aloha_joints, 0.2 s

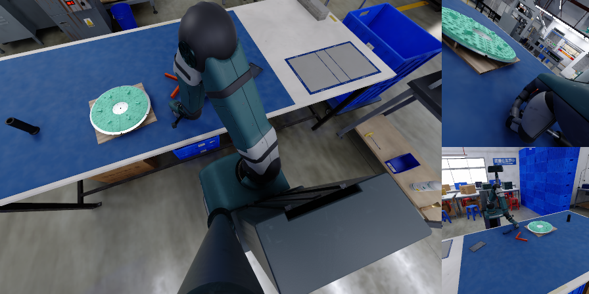R joints -26 31 134 -34 10, 495 238 0, 15 20 -97, 93 30 21, 0, tips 18 41 106, 19 53 107, 6 45 63. Torso joints 511. Base. Camera -7 155 676, 34 -12 -93, -33 -95 0
[-0.459, 0.534, 2.335, -0.594, 0.181, 0.00, 0.018, 0.041, 0.106, 0.019, 0.053, 0.107, 0.006, 0.045, 0.063, 0.511, 0.000, 0.000, 0.000]

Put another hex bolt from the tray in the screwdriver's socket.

[-0.463, 0.541, 2.312, -0.578, 0.184, 0.00, 0.019, 0.047, 0.103, 0.020, 0.047, 0.104, 0.006, 0.045, 0.063, 0.511, 0.000, 0.000, 0.000]
